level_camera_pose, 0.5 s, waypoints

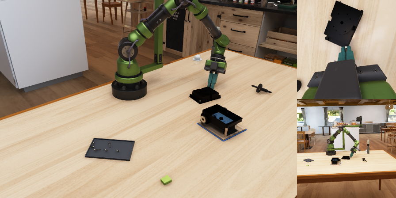R 303 530 1101, -22 89 -41, -88 0 48, 6. Camera 553, 0 48 88, 100 0 0
R576633525478589459412500548006

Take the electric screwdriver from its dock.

R576632525478589459413500548012
